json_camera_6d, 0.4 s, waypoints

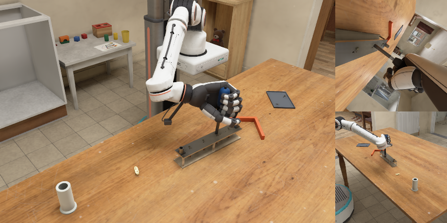R 248 30 980, 76 51 -41, 60 -30 74, 0, tips 49 92 145, 30 60 90, 8 56 92, -14 51 85, -31 49 81. Base. Camera 717, 1 -84 -55
{"arm": {"position": [0.248, 0.030, 0.980], "rotation": [-0.251, 0.808, 0.533, 0.604, -0.300, 0.739], "gripper": 0.000, "thumb": [0.049, 0.092, 0.145], "index": [0.030, 0.060, 0.090], "middle": [0.008, 0.056, 0.092], "ring": [-0.014, 0.051, 0.085], "little": [-0.031, 0.049, 0.081]}, "base": [0.000, 0.000, 0.000]}

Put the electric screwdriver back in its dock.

{"arm": {"position": [0.249, 0.029, 0.979], "rotation": [-0.250, 0.813, 0.526, 0.600, -0.296, 0.743], "gripper": 0.000, "thumb": [0.049, 0.092, 0.146], "index": [0.029, 0.062, 0.087], "middle": [0.008, 0.066, 0.086], "ring": [-0.015, 0.060, 0.078], "little": [-0.032, 0.056, 0.073]}, "base": [0.000, 0.000, 0.000]}
